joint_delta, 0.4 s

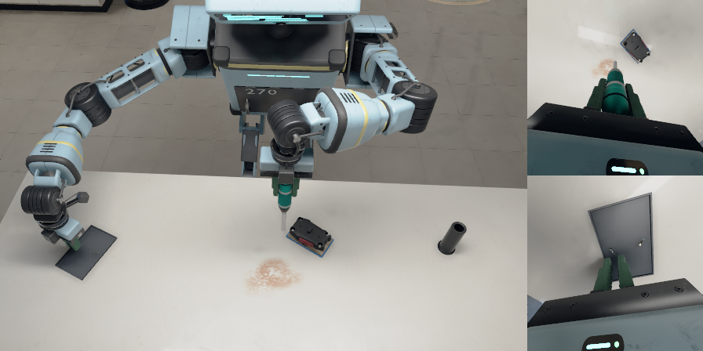R joints 96 59 -68 62 -101 86 -155, 558 -547 41, -1 0 -100, 41 91 0, 12. L joints 134 13 -84 80 102 -101 69, 528 29 286, 1 0 -100, 0 100 0, 32. Torso joints 373. Base. Camera 1127 16 1073, -63 -4 -78, -6 100 0

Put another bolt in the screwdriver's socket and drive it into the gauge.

R479492496486497472493500 L501500501500501499500468 B500500500
